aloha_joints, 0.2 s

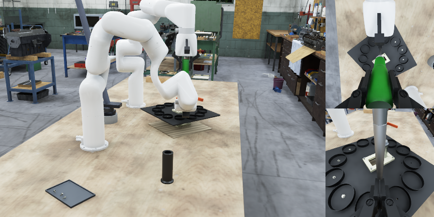R joints 12 13 -5 134 71 70 -144, 430 -84 130, -18 87 -47, 98 20 0, 2. L joints 72 11 -29 87 5 83 -37, 424 -53 341, 1 -2 -100, -98 -18 -1, 34. Camera 630 -1581 596, -19 94 -29, 98 21 2
[1.251, 0.184, -0.500, 1.520, 0.091, 1.446, -0.640, 0.38, 0.218, 0.219, -0.080, 2.337, 1.247, 1.221, -2.515, 0.02]

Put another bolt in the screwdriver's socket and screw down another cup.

[1.254, 0.184, -0.503, 1.517, 0.091, 1.448, -0.587, 0.00, 0.218, 0.219, -0.081, 2.338, 1.247, 1.221, -2.515, 0.00]
